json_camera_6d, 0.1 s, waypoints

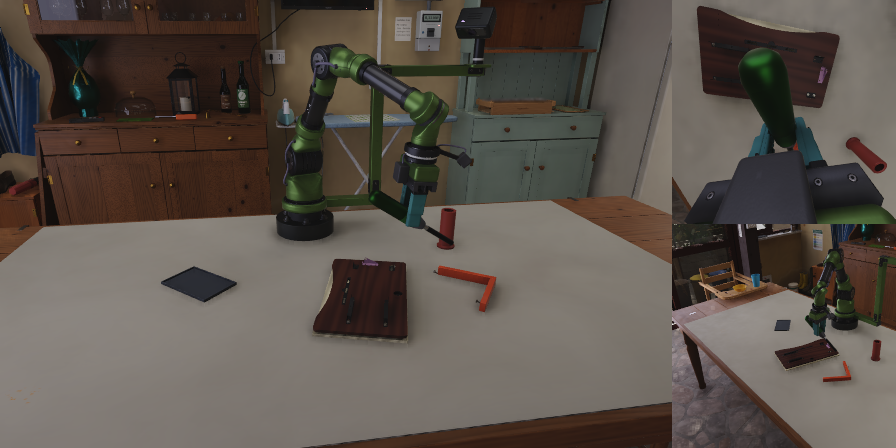R 154 -16 947, -10 90 42, -20 -43 88, 33. Camera 507, 0 -93 -36
{"arm": {"position": [0.154, -0.016, 0.947], "rotation": [-0.974, -0.005, -0.225, -0.201, -0.428, 0.881], "gripper": 0.033}}

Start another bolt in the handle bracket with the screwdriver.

{"arm": {"position": [0.166, 0.006, 0.959], "rotation": [-0.999, -0.044, -0.005, 0.016, -0.452, 0.892], "gripper": 0.000}}
